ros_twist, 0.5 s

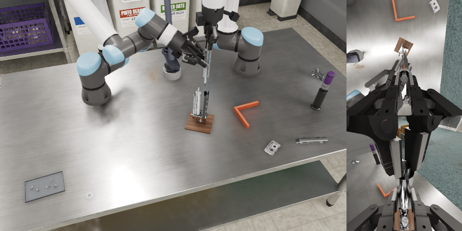R 381 24 352, 49 71 -50, 82 -57 0, 23. L 390 38 433, 0 -1 -100, 100 -10 0, 14. Camera 1279 -348 1043, -67 19 -72, 27 96 -1

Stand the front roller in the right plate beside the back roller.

right_twist: {linear: {x: 0.000, y: 0.000, z: -0.002}, angular: {x: 0.00, y: 0.00, z: 0.00}}
right_gripper: {position: 0.040}
left_twist: {linear: {x: 0.000, y: 0.000, z: 0.000}, angular: {x: 0.00, y: 0.00, z: 0.00}}
left_gripper: {position: 0.000}
